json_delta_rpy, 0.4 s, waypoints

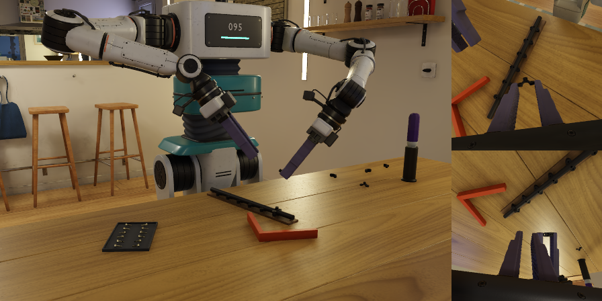R 413 -118 160, 35 50 -80, -74 66 9, 16. L 423 -10 94, -34 -49 -80, -67 73 -16, 29. Base. Camera 1261 -707 379, -84 51 -20, 52 86 0

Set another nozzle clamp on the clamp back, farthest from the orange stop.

{"right": {"position": {"x": 13.8, "y": 54.6, "z": -17.1}, "rotation": {"roll": 2.6, "pitch": -9.2, "yaw": 6.5}}, "left": {"position": {"x": 31.6, "y": -7.6, "z": 6.1}, "rotation": {"roll": -0.8, "pitch": 11.7, "yaw": 9.9}, "grip": 0.01}}
